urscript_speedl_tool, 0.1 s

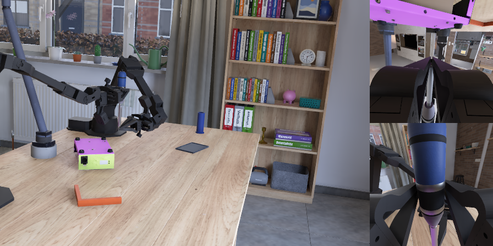R -223 248 1635, 62 -7 79, 79 1 -62, 34. L -227 399 1629, -75 10 -66, 66 0 -75, 2. Camera 1298, 2 22 98, 100 -7 0

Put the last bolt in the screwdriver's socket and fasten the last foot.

speedl(in_tool([0.008, 0.001, -0.002, -0.02, 0.03, -0.02]), a=5) # right
rq_move(141) # right
speedl(in_tool([0.007, 0.003, -0.001, -0.01, 0.03, 0.01]), a=5) # left
rq_move(253) # left
